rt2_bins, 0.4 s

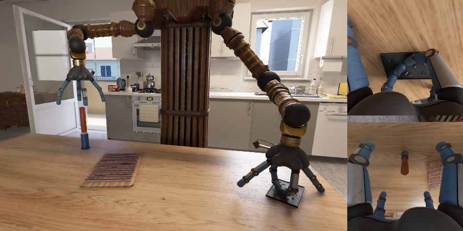R 443 -470 273, 0 0 -100, 71 71 0, 195, tips 0 -110 179, 110 0 179, 0 110 179, -110 0 179. L 654 478 3, 2 -7 -100, -97 -22 0, 4, tips 0 12 162, 146 0 158, 0 -12 162, -147 0 157. Base. Camera 1362 241 408, -96 -21 -20, -22 98 1

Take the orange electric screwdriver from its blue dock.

0 128 128 128 128 128 128 0 128 128 128 128 128 128 128 128 128 128 128 128 128 128 128 128 128 128 255 128 124 128 128 128 128 128 132 128 128 128 128 128 128 128
